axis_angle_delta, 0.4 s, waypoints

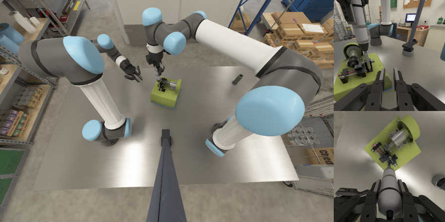R 395 37 307, 0 0 -100, -87 -50 1, 34. L 420 180 205, -68 -69 -24, -71 71 0, 17. Camera -102 -2 840, 39 -1 -92, -3 -100 0

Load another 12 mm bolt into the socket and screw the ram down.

right position: 0.0 0.0 -0.4; gripper: 2.4
left rotation: -0.03 0.98 -0.19 0.1
